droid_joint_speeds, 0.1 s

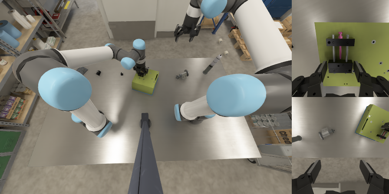R joints 2 -7 91 83 90 2, 490 -273 390, 0 0 -100, 0 100 0, 85. L joints 33 12 109 121 90 -167, 425 23 134, -1 1 -100, -35 -94 0, 61. Camera -102 -2 840, 39 -1 -92, -3 -100 0

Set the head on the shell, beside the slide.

[-0.13, -0.09, 0.35, 0.27, 0.00, -0.13, 0.00, 0.00, -0.11, -0.13, -0.25, 0.00, 0.00, 0.29]
